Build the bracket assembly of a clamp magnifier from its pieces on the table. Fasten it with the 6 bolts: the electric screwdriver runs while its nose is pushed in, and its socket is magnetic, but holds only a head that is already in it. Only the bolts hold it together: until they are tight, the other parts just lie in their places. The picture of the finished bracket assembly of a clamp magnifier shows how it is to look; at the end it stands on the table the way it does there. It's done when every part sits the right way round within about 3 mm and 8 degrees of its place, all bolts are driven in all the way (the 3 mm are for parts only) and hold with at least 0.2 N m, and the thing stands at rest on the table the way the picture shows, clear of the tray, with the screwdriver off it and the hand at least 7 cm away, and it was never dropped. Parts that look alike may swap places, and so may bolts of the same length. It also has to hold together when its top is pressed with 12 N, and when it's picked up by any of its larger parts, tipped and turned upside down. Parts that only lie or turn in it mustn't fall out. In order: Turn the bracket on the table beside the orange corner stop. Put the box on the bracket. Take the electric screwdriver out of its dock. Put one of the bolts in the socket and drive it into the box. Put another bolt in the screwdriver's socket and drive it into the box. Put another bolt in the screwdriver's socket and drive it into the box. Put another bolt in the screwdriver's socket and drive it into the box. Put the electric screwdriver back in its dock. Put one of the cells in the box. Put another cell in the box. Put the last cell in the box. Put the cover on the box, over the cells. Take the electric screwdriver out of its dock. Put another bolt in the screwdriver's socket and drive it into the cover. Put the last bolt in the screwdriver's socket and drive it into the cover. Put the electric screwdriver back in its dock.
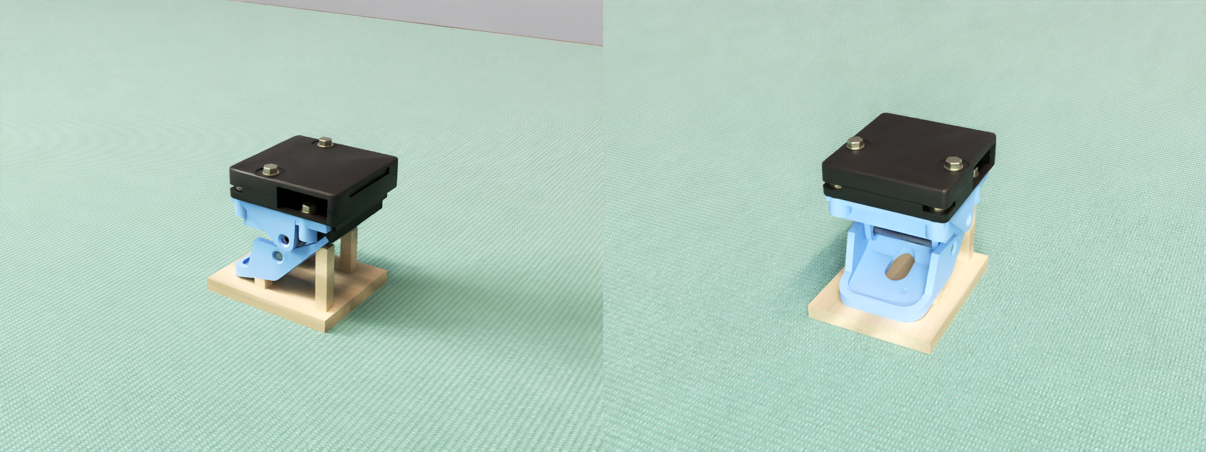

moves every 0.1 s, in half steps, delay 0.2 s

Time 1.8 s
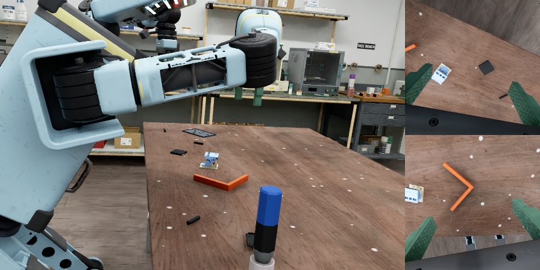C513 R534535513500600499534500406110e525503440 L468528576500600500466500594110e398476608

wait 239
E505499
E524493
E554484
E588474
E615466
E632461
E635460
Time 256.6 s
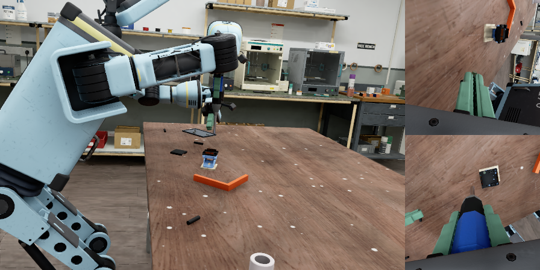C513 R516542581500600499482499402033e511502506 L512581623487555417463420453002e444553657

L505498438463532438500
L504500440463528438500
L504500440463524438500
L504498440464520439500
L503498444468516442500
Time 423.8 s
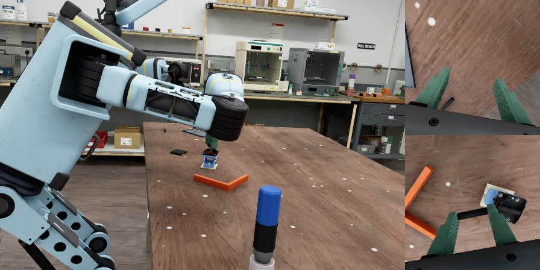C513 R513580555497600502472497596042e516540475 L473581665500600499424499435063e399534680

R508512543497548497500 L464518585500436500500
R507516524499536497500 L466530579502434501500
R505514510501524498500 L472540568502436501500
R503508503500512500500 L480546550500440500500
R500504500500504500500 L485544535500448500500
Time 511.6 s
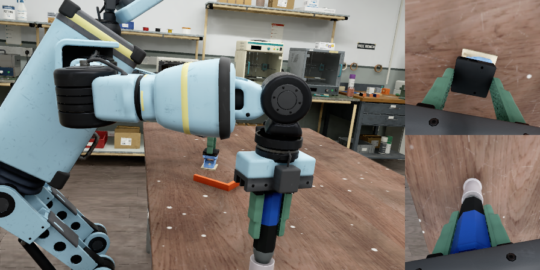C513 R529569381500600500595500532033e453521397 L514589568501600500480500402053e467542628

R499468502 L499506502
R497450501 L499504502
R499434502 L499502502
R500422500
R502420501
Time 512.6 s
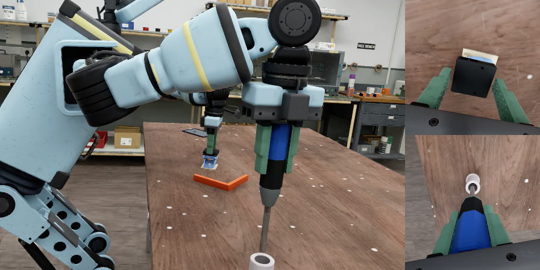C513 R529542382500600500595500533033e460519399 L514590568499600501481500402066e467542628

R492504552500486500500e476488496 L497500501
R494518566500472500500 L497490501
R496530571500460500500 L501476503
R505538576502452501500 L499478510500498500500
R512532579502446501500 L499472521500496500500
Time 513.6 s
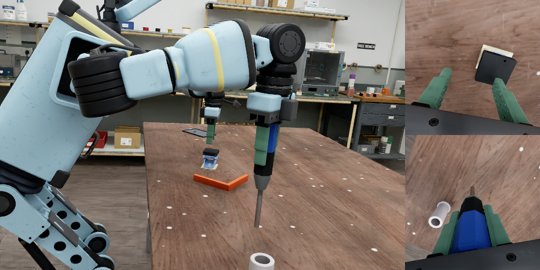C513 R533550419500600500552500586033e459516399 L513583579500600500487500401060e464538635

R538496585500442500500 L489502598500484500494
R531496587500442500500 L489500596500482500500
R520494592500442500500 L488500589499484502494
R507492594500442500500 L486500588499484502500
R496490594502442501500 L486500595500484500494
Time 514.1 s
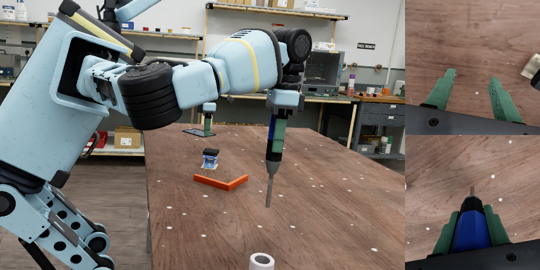C513 R543550443500600500498500600033e477521407 L510583605500600500504500400043e452538653

R487488595502442501500 L484502598503484499500
R482488598500442500500e542502536 L482504598502484501494
R481490595500442500500e540488536 L482504598500484500500
R481490595502440501500e538474537 L483502602500482500494
R479490595500442500500e537468539 L483500602500482500500
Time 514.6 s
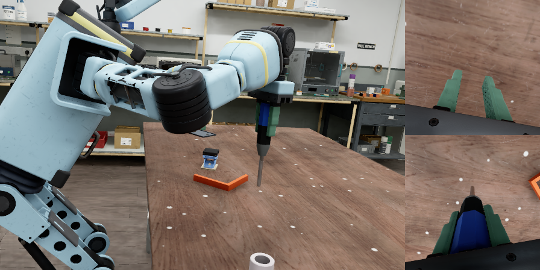C513 R540547470500600500444500583033e491523417 L505583631500600500519500402031e439537665

R479488595501442498500e536466542 L486494599500484500494
R480492593500442500500e536468549 L484500592500484500500
R481490595502442501500e539468556 L489498592501484498494e471490517
R480494599502442501500e537468562 L486504593502484501500
R480492599500442500500e537472568 L482504593501484503497e478502514
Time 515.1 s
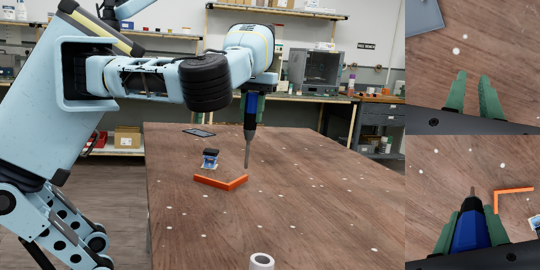C513 R535545496500600500408500540033e501515429 L501582658501600500535500406013e426534672

R482484600500440500500 L489498598501484498500
R479494595499442502500e534484578 L484522592500484500500
R480486597503442499500 L492520588501482498500e495500502
R479494594500442500500e522484582 L490540577502482501500
R479496594500442500500 L490548558502486501500e505520498
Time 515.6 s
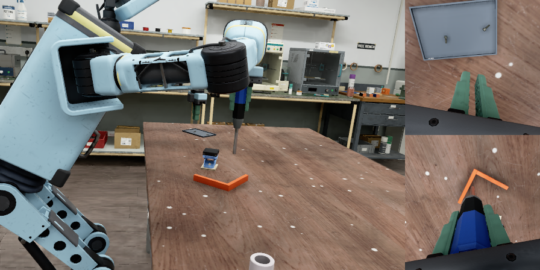C513 R530543521499600500401499490033e511508448 L498584682500600500547500412009e421533674

R480484597503442499500e510468584 L496538541501488498500
R481490597501442498500e507474589 L498538523500488500500
R479500594500442500500 L497540509501492503500
R480488597502442501500 L502518505503496499500
R482486593500442500500 L499508502
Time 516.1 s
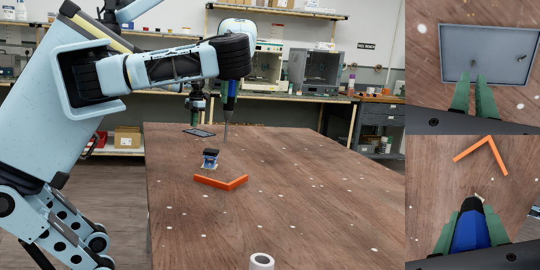C513 R523542550500600499425499433033e516503472 L496596697500600500560500420009e423537674

R481488589501444498500 L498504499
R483492583500448500500
R487494567500458500500e483492566
R489494549501470498500
R492496529503482499500
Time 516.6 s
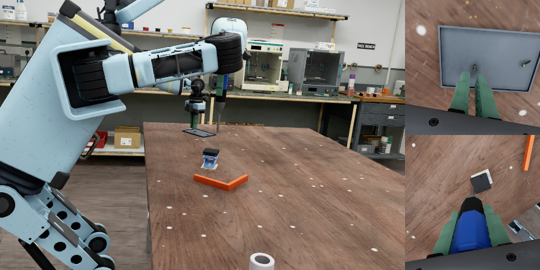C513 R518539575499600499469499405033e513502498 L496598697500600501561500421009e423538673

R496500511500492500500
R499496502500498500500
hold
hold
R500496500
hold
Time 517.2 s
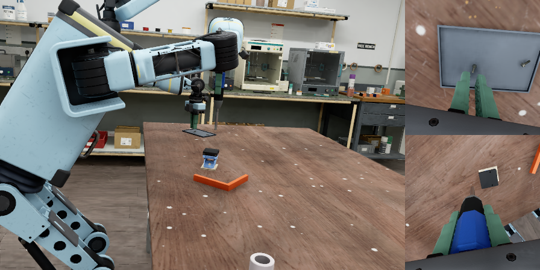C513 R517539580500600500481500402033e511501505 L496598697500600501561500420009e423537673

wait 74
L500502500
L500506500
L500514500498500499500
L500520500
L500518500
L500512500
L498508499
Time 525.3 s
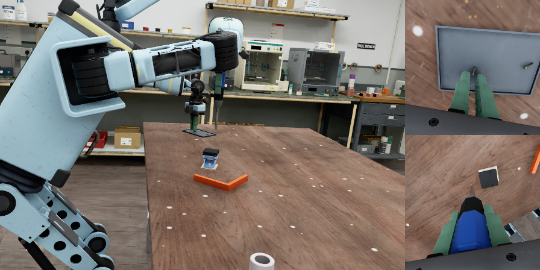C513 R517539580500600500481500402033e511500505 L496601697500600500561500421009e423538673

hold
hold
L500500500500500500497
hold
hold
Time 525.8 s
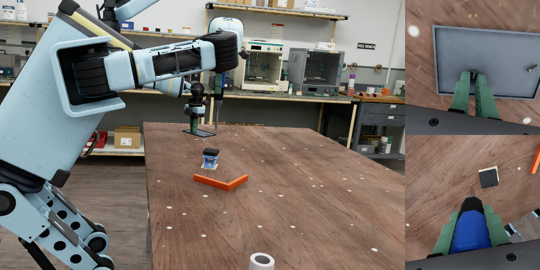C513 R517538580500600500481500402033e511500505 L496603697500600500561500420009e423539672

L501500503
L503500503
hold
L502500501
L502502501
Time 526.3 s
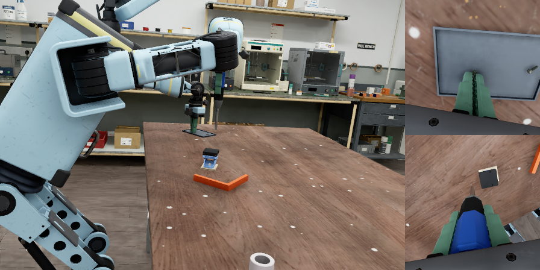C513 R517538580500600500481500402033e511500505 L496603697500600500561500421003e424539672

hold
L500504500
L500504500500500500495
hold
hold
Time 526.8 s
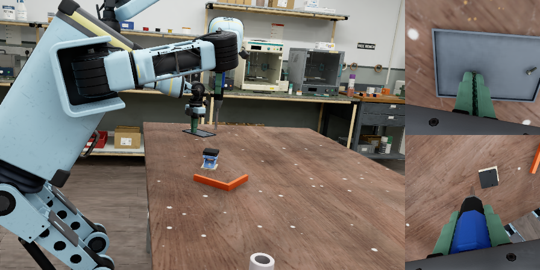C513 R517538580500600500481500402033e511500505 L497604697500600500561500421003e425539672

hold
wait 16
L498502499
L498500499
L499492497
L499478497
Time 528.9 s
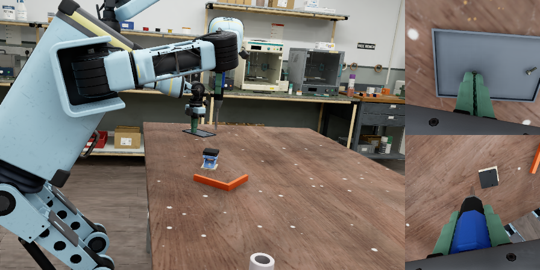C513 R517539580500600500481500402033e511501505 L497604697500600500561500420002e424539672

L501462490496506501500
L504452476491516501500
L509452457483528500500
L514460435474542501500
L518468413466554499500
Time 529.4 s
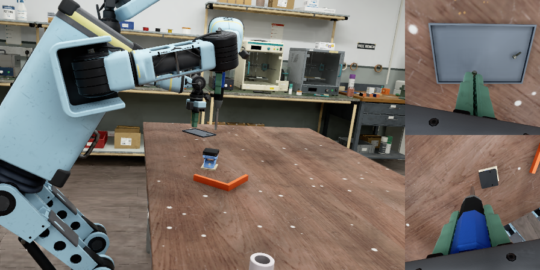C513 R517538580500600500481500402033e511500505 L497595693500600495554496416002e424537673

L522472397460564492500
L521474393457566489500
R498498499 L519476399457562485500
R498504499 L518476400456558480500
R498510499 L520478403456556476500
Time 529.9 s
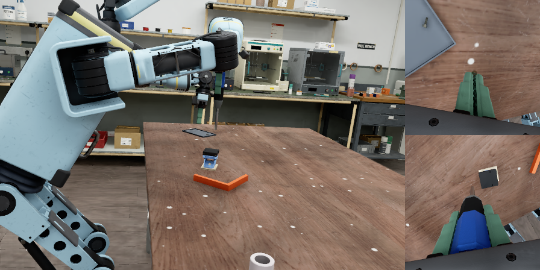C513 R517538580500600500481500402033e511500505 L502587671495594466507467406002e431537670

R498514499 L522482402455554471500
R498516499 L523486400454552469500
R498512499 L521492399455548465500
R500506500 L518498400455544461500
L516502402451540457500
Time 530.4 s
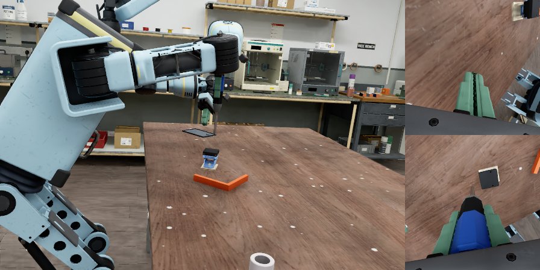C513 R516542580500600500481500402033e512502505 L508581640487572431445437445002e439542663

L516500402450538455500
L516498402451532453500
L516498400452528451500
L516498402452524449500
L517500404452520449500
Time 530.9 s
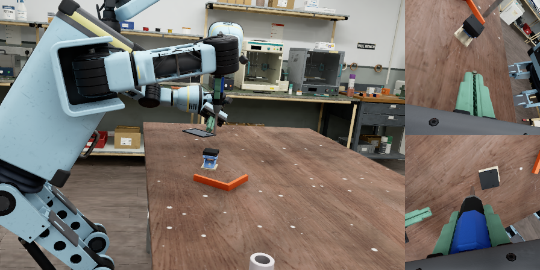C513 R516543580500600500481500402033e512503505 L513581613483541410410457497002e445554652

L512502411460514456500
L504502423473508469500
L498502440485504482500
L494504451492500493500
L492504461
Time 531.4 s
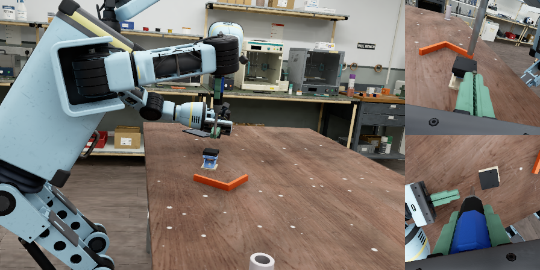C513 R516543580500600500481500402033e512503505 L516581589480514403402497520002e450565638

L495504473500500500500
L499502485
L498502493
hold
L500500500
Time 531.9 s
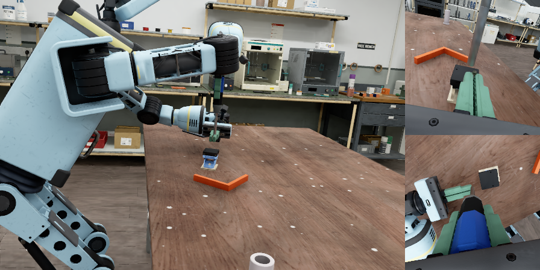C513 R516543580500600500481500402033e512503505 L515582581480512403402500520002e449569635

hold
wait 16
R497500503
R494500504
R492502506
R492502506
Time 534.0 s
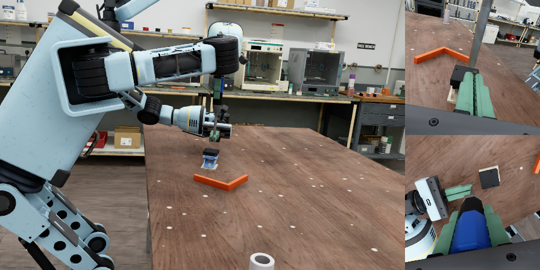C513 R516543580500600500481500402033e512503505 L515582581480512403402500520002e449569635

R494502504
R497502501
R499502502
R500502500
R500504500
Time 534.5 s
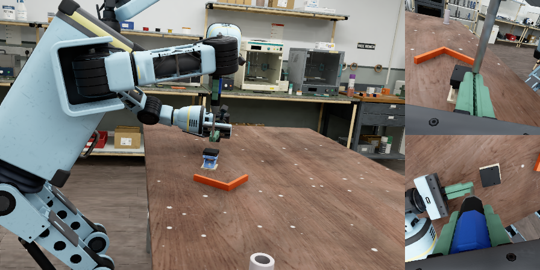C513 R515544581500600500481499402033e511503506 L515582581480512403402500520002e449569635

R500504500
R500506500
R498506499
R498508499
R498510499
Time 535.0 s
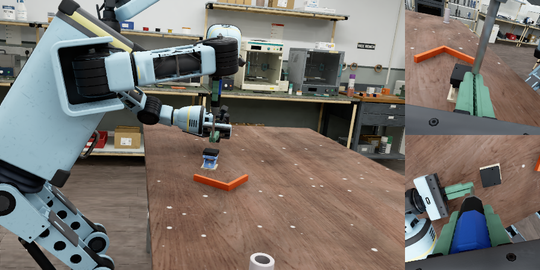C513 R515545581500600500481499402033e512504506 L515583581480513403402499520002e449569635

R500510500
hold
R500500500
R498496499
R497496501
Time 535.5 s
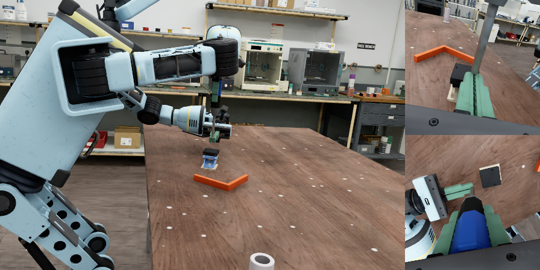C513 R515546581500600499481499402032e512504506 L515583581480513403402499520001e449569635

hold
hold
hold
R500500500
hold
hold
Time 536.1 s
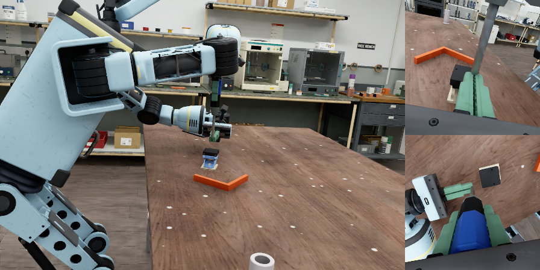C513 R514545581500600499481499402033e511504506 L515582581480513403402500520002e449569635

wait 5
L500500500500500500514
L500500500500500500504
L501500498500500500507
L500500500
hold
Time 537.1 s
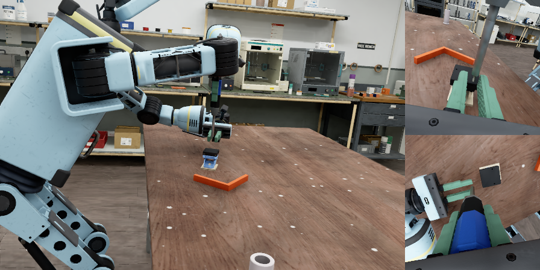C513 R515546581500600499481499402033e512504506 L515582581480513403402500520010e449569635

R500492500
R500490500 L500502500
R501486498 L500504500
R498486495 L499504497502500501503
R494486487 L499502491507500498500
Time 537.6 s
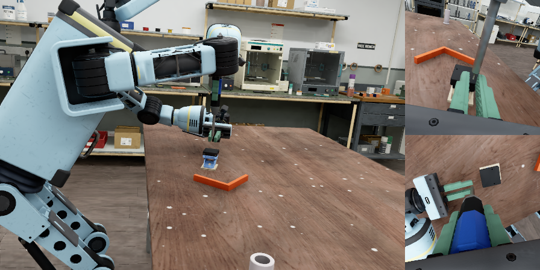C513 R515545581500600500481500402033e512504506 L515582581480513403402500520010e449569635

R491490478 L500500483512500496495
R487494470 L500498475518500496500
R483498464 L502498471525500496494
R484496462 L501498468527500495500
R486496463 L501498466528500493500
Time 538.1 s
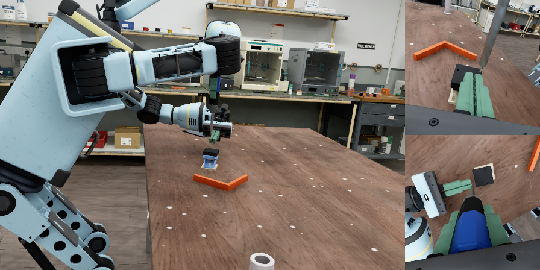C513 R512542576500600500481500402033e513503501 L515583576480524405402500520000e449568636

R486500467 L501500466528500493500
R488506474 L502500471525498496500
R493510485 L501506479516500497500
R498512493 L500510489507500498500
R501516498 L499514497
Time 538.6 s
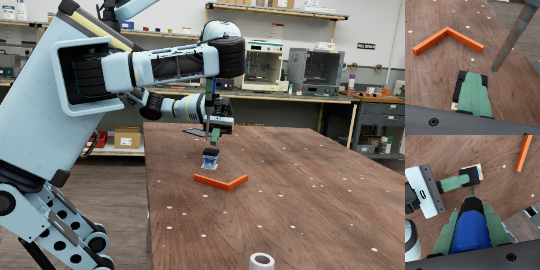C513 R508543567500600500481500402033e515504492 L515583568483548414402500519000e451564637

R500518500 L499516502
R500518500 L502516501
R500516500 L500516500
R499512502 L500514500
R499510502 L499514502
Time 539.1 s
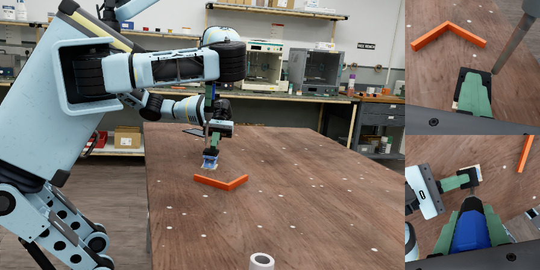C513 R509549567500600500481499402033e516506491 L515587567483549415402500519000e451565636

L498516499
R502502501
R502500501 L497516501504500501500
hold
hold
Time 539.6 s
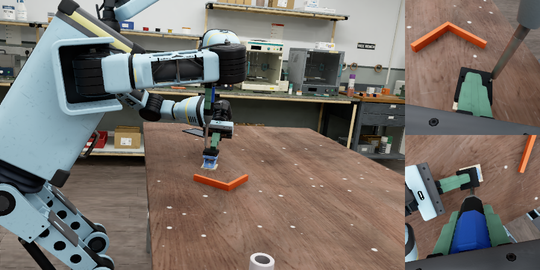C513 R508551567500600500481500402033e516508491 L515587567483548414402501520000e451565636

L499516502
hold
hold
hold
hold
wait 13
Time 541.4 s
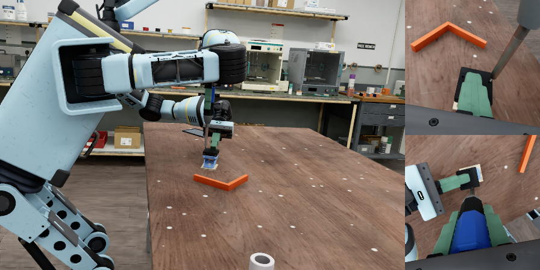C513 R508551567500600500481500402033e516508491 L516587567483548414402500520000e451565636

R503500499
R503502499
R501504498
R500506500
R502504501
R502502501
R502502501
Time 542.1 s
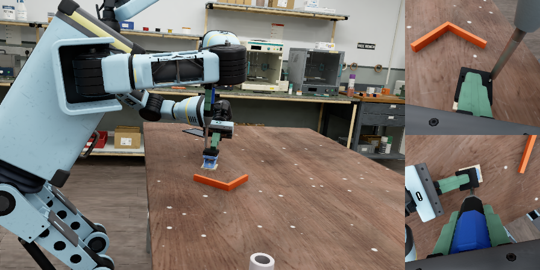C513 R508552566500600500481500402033e516509491 L516587567483548414402500520000e451565636

R502504501
hold
hold
hold
hold
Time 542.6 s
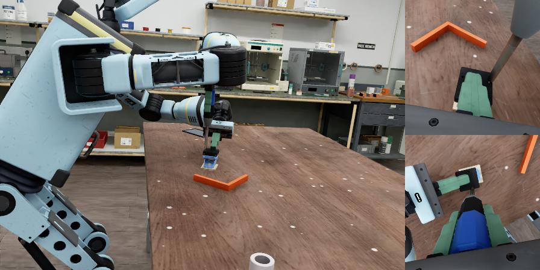C513 R508553567500600500481500402033e516509491 L516587567483548414402500520000e451565636

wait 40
R500502500
R500506500
R502510501
R502512501
R502518501
hold
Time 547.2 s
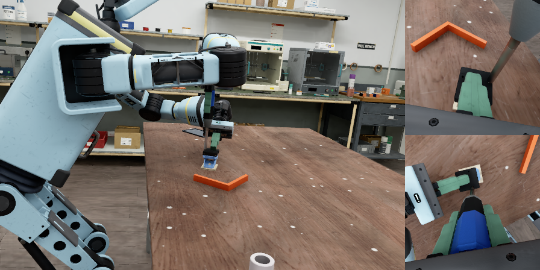C513 R508554567500600500481500402033e516510491 L516587567483548414402501520000e451565636

hold
R502512501
hold
hold
R502514501
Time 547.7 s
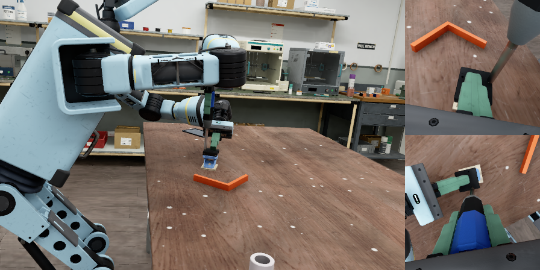C513 R508555567500600500481500402033e516510491 L515587567483548414402501520000e451565636

hold
hold
hold
hold
hold
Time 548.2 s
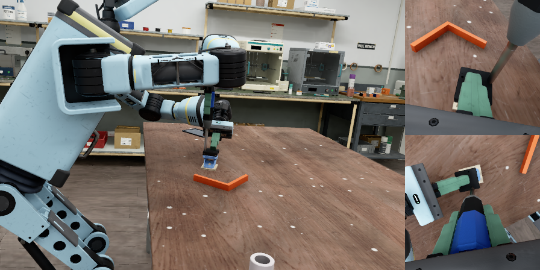C513 R508555567500600500481500402033e516510491 L515587567483548414402501520000e451565636

hold
hold
hold
R502514501
hold
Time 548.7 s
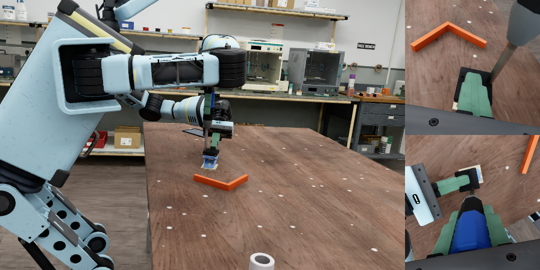C513 R508555567500600499481499402033e516510491 L515587567483548414402501520000e451565636

hold
hold
hold
hold
hold
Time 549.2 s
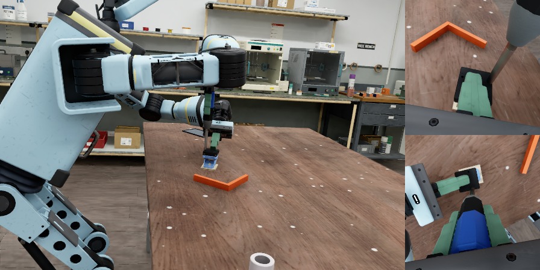C513 R508555567500600499481499402033e516510491 L515587567483548414402501520000e451565636

hold
R502514501
hold
hold
hold
